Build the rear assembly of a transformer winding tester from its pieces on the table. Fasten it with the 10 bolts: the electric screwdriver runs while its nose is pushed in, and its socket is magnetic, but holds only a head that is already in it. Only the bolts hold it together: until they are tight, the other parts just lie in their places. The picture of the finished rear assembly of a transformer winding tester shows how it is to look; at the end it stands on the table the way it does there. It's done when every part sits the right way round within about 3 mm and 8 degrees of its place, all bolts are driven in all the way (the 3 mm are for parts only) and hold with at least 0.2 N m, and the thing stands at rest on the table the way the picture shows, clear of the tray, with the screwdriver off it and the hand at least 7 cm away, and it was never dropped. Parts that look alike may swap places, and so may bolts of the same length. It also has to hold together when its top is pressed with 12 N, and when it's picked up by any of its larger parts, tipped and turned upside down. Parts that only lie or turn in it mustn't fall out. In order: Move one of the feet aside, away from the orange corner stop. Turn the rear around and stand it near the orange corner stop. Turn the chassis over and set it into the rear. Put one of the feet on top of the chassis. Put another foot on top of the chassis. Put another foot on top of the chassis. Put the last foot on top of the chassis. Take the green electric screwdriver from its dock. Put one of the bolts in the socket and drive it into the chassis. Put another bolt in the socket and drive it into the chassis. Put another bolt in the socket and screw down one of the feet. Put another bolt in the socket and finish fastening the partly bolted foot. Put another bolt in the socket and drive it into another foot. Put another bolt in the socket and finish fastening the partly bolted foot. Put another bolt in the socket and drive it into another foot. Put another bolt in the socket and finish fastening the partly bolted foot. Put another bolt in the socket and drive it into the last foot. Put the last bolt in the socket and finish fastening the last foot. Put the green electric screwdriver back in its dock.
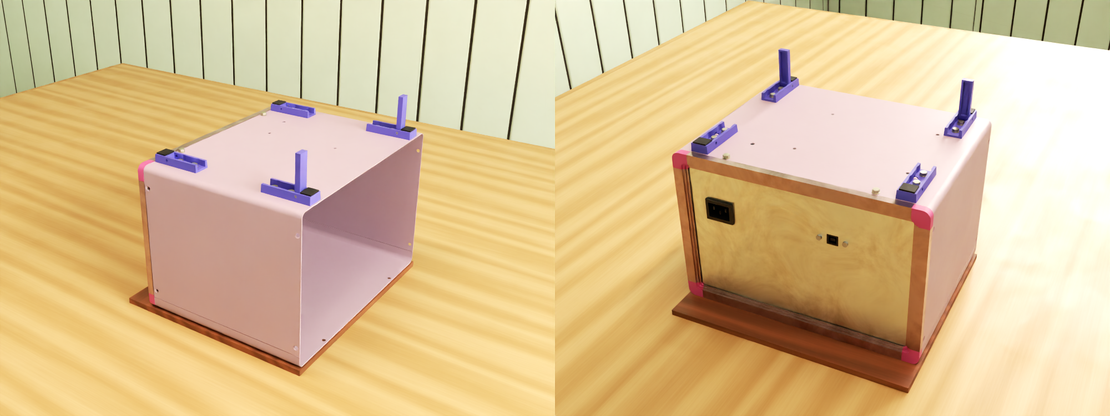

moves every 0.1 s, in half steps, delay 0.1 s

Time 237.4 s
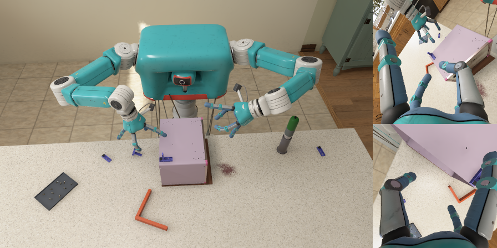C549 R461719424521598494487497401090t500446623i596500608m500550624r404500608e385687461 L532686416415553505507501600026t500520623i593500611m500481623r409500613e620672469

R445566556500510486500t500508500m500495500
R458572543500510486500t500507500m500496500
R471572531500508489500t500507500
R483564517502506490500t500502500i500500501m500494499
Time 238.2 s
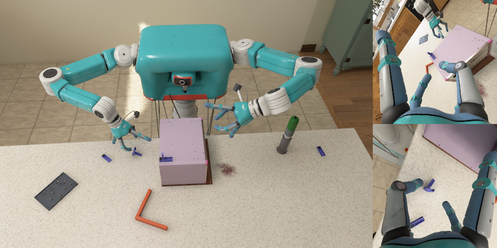C549 R446747439537592491475500403055t500463623i596500609m500531622r404500609e365697484 L532686416415553505507501600026t500520623i593500611m500481623r409500613e620672469

Rt500499500
R500496500m500501500r498500498
Rr497500497
hold
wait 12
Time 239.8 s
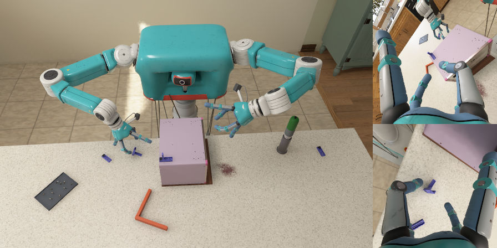C549 R446749439537593491475500403064t500461623i596500609m500539623r406500611e365698484 L532686416415553505507501600026t500520623i593500611m500481623r409500613e620672469

hold
hold
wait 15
R500498503t500506500m500494500r498500498
R501508501t500512500m500487500
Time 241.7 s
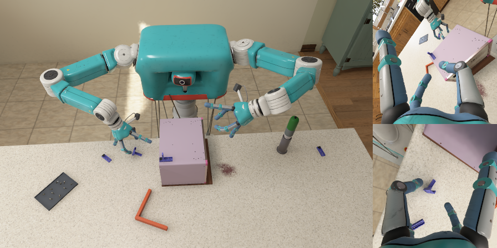C549 R446749439537593491475500403064t500461623i596500609m500539623r406500611e365698484 L532686416415553505507501600026t500520623i593500611m500481623r409500613e620672469

R500518500500498500500t500512500
R501520501t500503499m500495499
R501520501t500508498i498500502m500489497r499500499
R503516503t500512496i495500504m500484494r502500501
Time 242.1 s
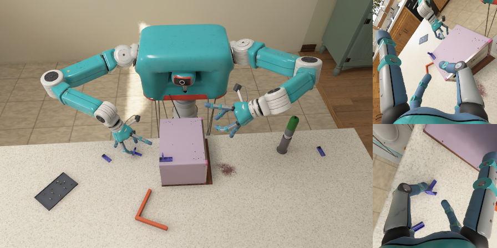C549 R446753439537593491476500403042t500472623i596500609m500528623r407500611e365700484 L532686416415553505507501600026t500520623i593500611m500481623r409500613e620672469

R501512501t500513496m500483494r504500503
R500508500i495500504r505500504
R499504501t500493503i504500496m500509504r497500497
Ri505500496m500514506r494500495
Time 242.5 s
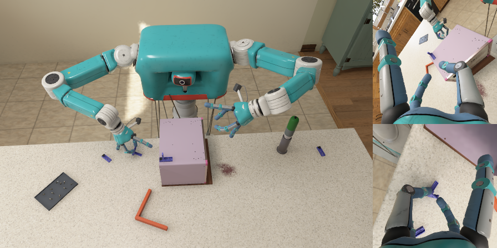C549 R446757439537593491476500403015t500484619i591500613m500512618r413500616e366702484 L532686416415553505507501600026t500520623i593500611m500481623r409500613e620672469

Rt500491504m500514506r494500495
Rt500499501m500502502r492500493
Rt500505500m500495500
Rm500493499
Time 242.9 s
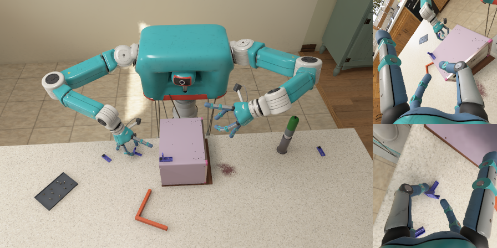C549 R446757439537593491476500403037t500475623i596500608m500525624r410500614e365702484 L532686416415553505507501600026t500520623i593500611m500481623r409500613e620672469

Rt500505500m500494500
Rt500505500m500494500
Rt500505500m500495500
Rt500505500m500494500
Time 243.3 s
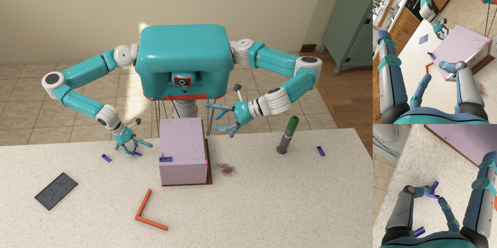C549 R446757439537593491476500403023t500482623i596500608m500518624r407500612e365702484 L532686416415553505507501600026t500520623i593500611m500481623r409500613e620672469

Rt500505500m500494500
Rt500505500m500494500
Rt500502499m500496498
Rt500506496i498500501m500490494r498500498
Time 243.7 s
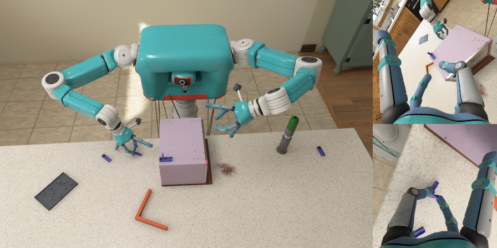C549 R446757439537593491476500403014t500486624i596500608m500513625r407500612e365702484 L532686416415553505507501600026t500520623i593500611m500481623r409500613e620672469

Rt500510494i496500504m500484490r501500501
Rt500512493i495500504m500483489r504500503
Ri495500504m500484491r505500503
Ri495500504r505500503
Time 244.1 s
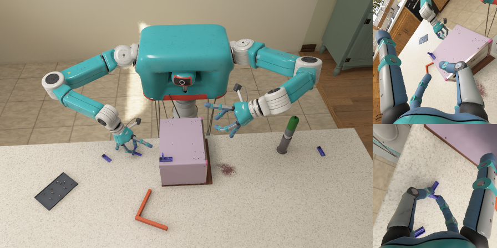C549 R446757439537593491476500403011t500487623i593500611m500511623r409500613e365702484 L532686416415553505507501600026t500520623i593500611m500481623r409500613e620672469

Ri495500504r506500504
Ri494500504r506500503
Ri494500504r506500503
Ri495500503r506500503
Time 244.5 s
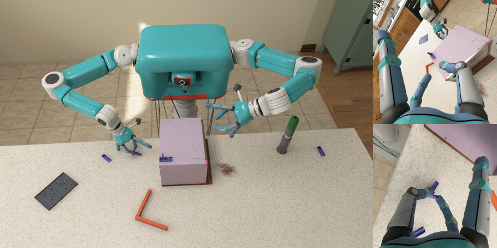C549 R446757439537593491476500403011t500487623i587500616m500512623r416500618e365702484 L532686416415553505507501600026t500520623i593500611m500481623r409500613e620672469

Ri495500503r505500503
Rr504500502
Ri496500502r504500502
hold
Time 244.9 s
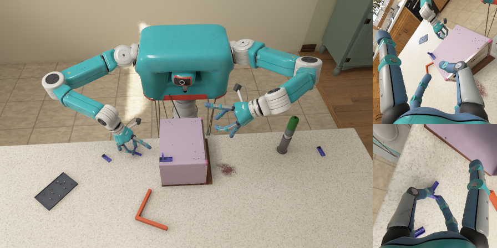C549 R446757439537593491476500403011t500487623i582500619m500512623r422500621e365702484 L532686416415553505507501600026t500520623i593500611m500481623r409500613e620672469

Ri498500501
Ri498500501
Ri498500501
hold
hold
Ri499500500
hold
Ri498500500
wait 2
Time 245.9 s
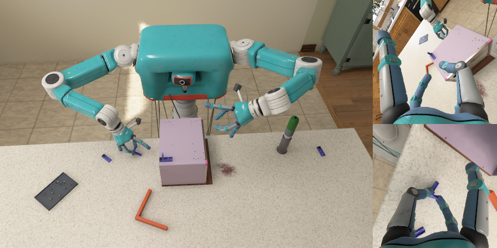C549 R446757439537593491476500403011t500487623i575500622m500512623r425500622e365702484 L532686416415553505507501600026t500520623i593500611m500481623r409500613e620672469

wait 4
Lt500506502i501500499m500493502r499500499
Lt500523505i494500505m500477506r506500504
Lt500538503i486500509m500459503r513500508
Lt500544498i482500510m500455498r516500508
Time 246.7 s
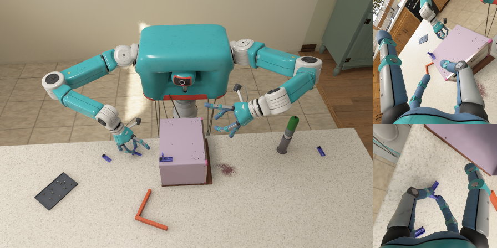C549 R446757439537593491476500403011t500487623i575500621m500512623r425500622e365702484 L532686416415553505507501600040t500527626i591500613m500474625r411500615e620672469

Lm500466495r511500505
Lt500518496
hold
Lt500503499
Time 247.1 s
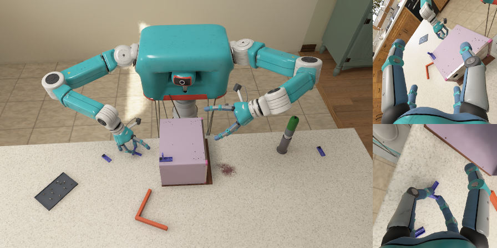C549 R446757439537593491476500403011t500487623i575500621m500512623r425500622e365702484 L532686416415553505507501600126t500570624i574500622m500430624r427500623e620672469

hold
hold
hold
hold
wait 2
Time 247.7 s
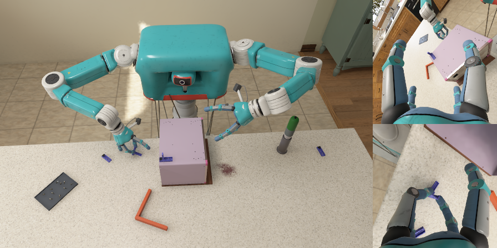C549 R446757439537593491476500403011t500487623i575500621m500512623r425500622e365702484 L532686416415553505507501600126t500573623i574500623m500428623r427500623e620672469

Rt500512494
hold
hold
hold
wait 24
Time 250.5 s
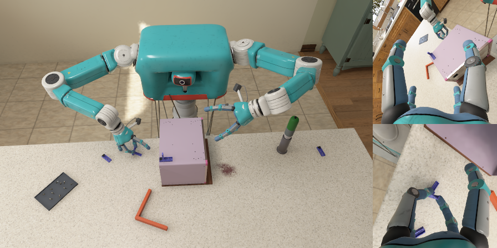C549 R446757439537593491476500403011t500487623i575500621m500512623r425500622e365702484 L532686416415553505507501600126t500573623i574500623m500428623r427500623e620672469

Rm500485492
Lt500499500i498500500m500501500r501500500
R501480501 L499498501507498502500t500491500i490500500m500509500r509500500
R503454503501500496500m500484491 L493498501520496503500t500488500i488500500m500512500r512500500
R506428500509502489500 L487500501532492505500t500489500i488500500m500511500r511500500
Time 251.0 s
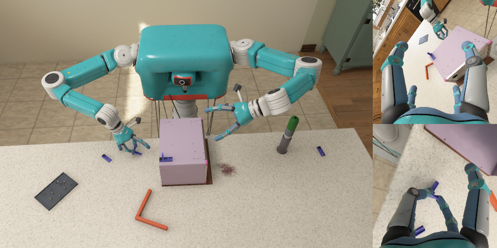C549 R447754439537592491476501403011t500488623i575500621m500512623r425500622e365702484 L531686416415552507506497600121t500568624i567500623m500433624r433500624e620673468

R511408495514504480500 L480502503541490508500t500492499i489500499m500510499r510500499
R517398489519506476500 L476506504545490506500t500494500i488500500m500510500r510500500
R520396486520506475500 L472508505549490505500t500495500i488500500m500511500r511500500
R527400485522506473500e515482478 L469506505551492504500t500495500i487500500m500512500r512500500e476506481
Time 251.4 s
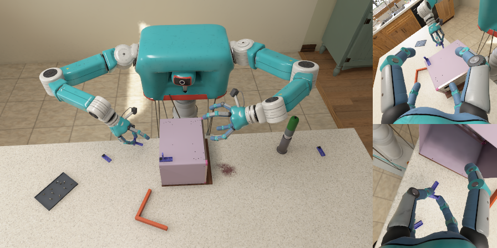C549 R450735438550587500473515405011t500488623i575500621m500512623r425500622e365696483 L527688416412545516500466594097t500557623i553500623m500446623r446500623e617675465

R536406482522506473500 L467506507549492502500t500493500i488500500m500511500r511500500
R547412480523504475500 L466506505548494501500t500492500i488500500m500511500r511500500
R554416478524504474500 L466510502548494501500t500491500i488500500m500512500r512500500
R558418474526504475500 L466508502547496499500t500491500i488500500m500512500r512500500
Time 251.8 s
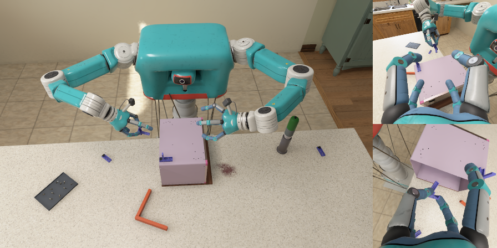C549 R459715434566574512475536410011t500488623i575500621m500512623r425500622e370694477 L520689417410536526496434575076t500549623i539500623m500459623r458500624e611677461

R561424471527504474500 L470508507545498498500t500492500i489500500m500512500r512500500
R568430470529504472500 L472506511535498499500t500489500i495500500m500506500r506500500
R574438470532502472500 L473508512524498499500t500488500i496500500m500506500r506500500
R577450470536500471500 L471506514513500499500t500488500
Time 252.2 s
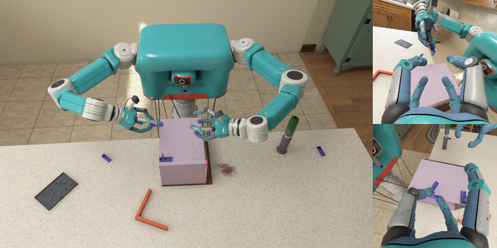C549 R473699427579556524482559421011t500488623i575500621m500512623r425500622e381695465 L513691419410527534494415552054t500537624i529500623m500470624r470500624e606680457

R577462467537500469500 L471506514t500497499i493500499m500508498r508500498e489498494
R566476470534500472500 L480504511t500495498i488500497m500512496r512500496
R550490477530498476500 Lt500491496i484500494m500516494r516500494
R533502485523498481500 L499498504m500512495
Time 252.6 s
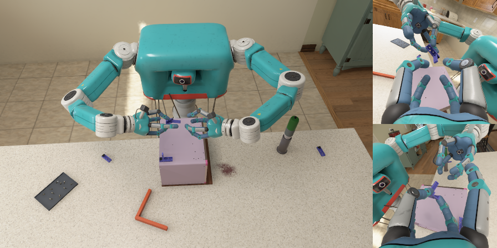C549 R488692421588531536497580440011t500488623i575500621m500512623r425500622e396700455 L508693421410526535494413549036t500528622i521500622m500479621r479500621e603681456

R517508489519498485500 Lt500500502i508500503m500491503r492500503
R509508494511500492500 Lt500504503
hold
Li506500501
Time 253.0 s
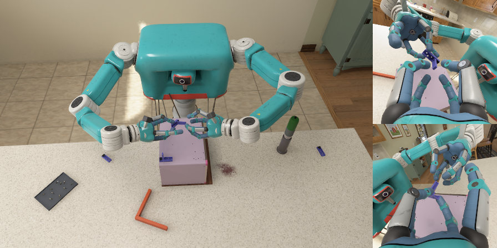C549 R492693419590518540505586450011t500488623i575500621m500512623r425500622e402706453 L508693421410526535494413549036t500526623i523500623m500477622r477500622e603681456

hold
hold
hold
hold
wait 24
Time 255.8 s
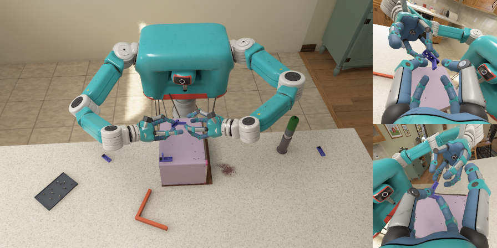C549 R492693419590518540505586450011t500488623i575500621m500512623r425500622e402706453 L508693421410526535494413549040t500526623i527500623m500473623r474500623e603681456

L497498503
L489500505499498499500
L479504510499496499500
L474504511499496499500
L474506511
